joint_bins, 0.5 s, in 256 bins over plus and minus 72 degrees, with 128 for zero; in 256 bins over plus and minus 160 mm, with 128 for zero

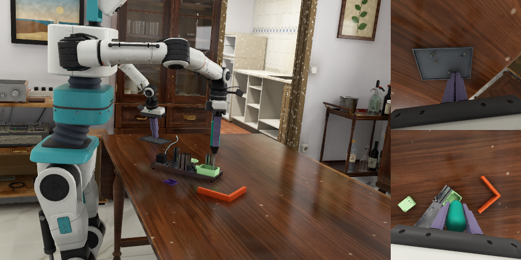R joints 95 5 -110 64 -77 75 -123, 537 -20 918, 1 -1 -100, 0 -100 1, 37. L joints 54 95 -97 95 -110 41 -108, 302 627 778, 14 22 -97, -84 54 0, 2. Torso joints 405. Base. Camera 319 -1539 1292, 9 97 -21, 99 -8 7

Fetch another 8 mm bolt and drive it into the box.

128 127 128 127 128 128 128 1 128 128 128 128 128 128 128 0 128 128 128 128
